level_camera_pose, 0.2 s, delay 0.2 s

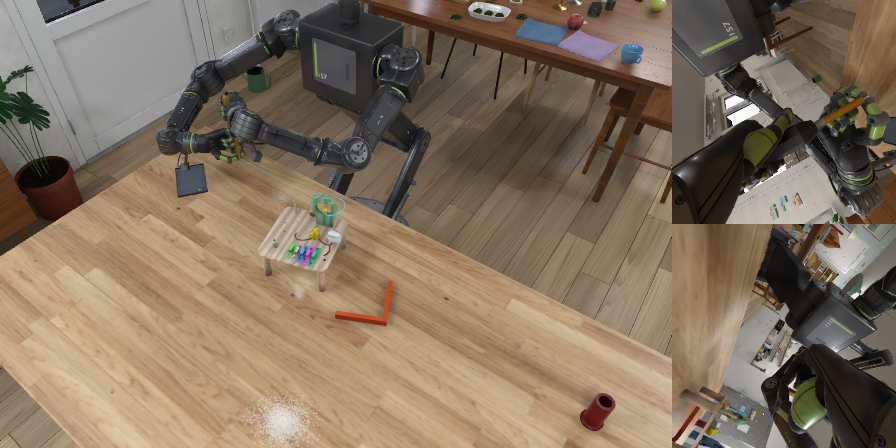R -301 969 1233, 77 11 -62, 63 -1 78, 0, tips 18 40 106, 19 53 108, 7 44 69, -10 41 61, -22 40 55. L -354 831 1257, -86 29 41, -44 -7 -89, 0, tips 65 -96 79, 21 -30 73, 5 -28 61, -11 -27 55, -27 -34 64. Base. Camera 1890, -1 71 70, 100 2 0
R425742558577511438563499578000t500500500i500500500m500500500r500500500l500500500 L412708564414529541456493411000t500500500i500500500m500500500r500500500l500500500 B500500500

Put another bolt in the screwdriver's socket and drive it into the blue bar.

R425742558576510436565499576000t500502499i500498499m500500499r501500499 L412708565414530541456493411000t498500501i500500496m500498499r500499497l500500499
